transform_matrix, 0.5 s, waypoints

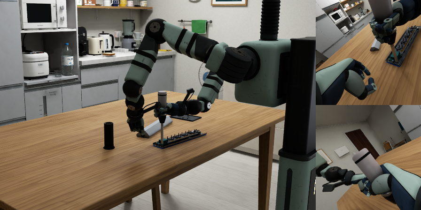R 421 190 934, -33 94 -1, 94 33 3, 0, tips 13 41 100, 18 42 103, 4 30 97, -10 37 99. L 451 256 842, -13 -28 -95, -91 42 0, 2, tips 15 -28 90, 15 -50 91, 5 -37 62, -9 -34 55. Base. Camera -614 1399 1326, 63 -74 -23, -76 -65 1
right matrix: -0.029 0.944 -0.329 0.421 -0.001 0.329 0.944 0.190 1.000 0.028 -0.009 0.934; gripper: 0.000; thumb: 0.013 0.041 0.100; index: 0.018 0.042 0.103; middle: 0.004 0.030 0.097; ring: -0.010 0.037 0.099
left matrix: -0.395 -0.909 -0.133 0.451 -0.864 0.417 -0.282 0.256 0.312 0.003 -0.950 0.842; gripper: 0.002; thumb: 0.015 -0.028 0.090; index: 0.015 -0.050 0.091; middle: 0.005 -0.037 0.062; ring: -0.009 -0.034 0.055
base: 0.000 0.000 0.000

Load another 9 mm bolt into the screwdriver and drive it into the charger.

right matrix: -0.028 0.946 -0.322 0.421 -0.003 0.322 0.947 0.190 1.000 0.027 -0.006 0.930; thumb: 0.022 0.064 0.086; index: 0.016 0.019 0.087; middle: 0.004 0.028 0.096; ring: -0.010 0.036 0.098
left matrix: -0.402 -0.905 -0.135 0.452 -0.861 0.424 -0.280 0.257 0.311 0.004 -0.950 0.842
